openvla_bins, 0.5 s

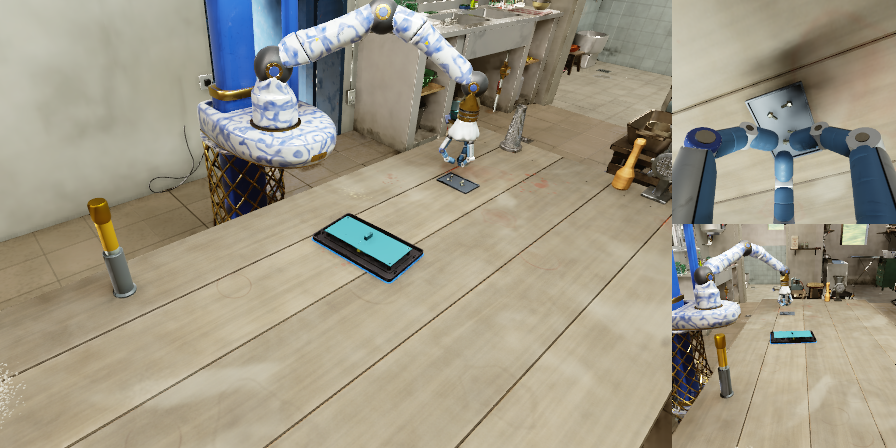R 386 -193 1389, -4 82 57, 99 11 -9, 13, tips 0 -15 133, 13 7 132, -12 7 132. Base. Camera 679, 4 -82 -57

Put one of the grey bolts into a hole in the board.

125 144 154 128 128 128 24 128 128 128 128 128 128 128 128 128 128 128 128
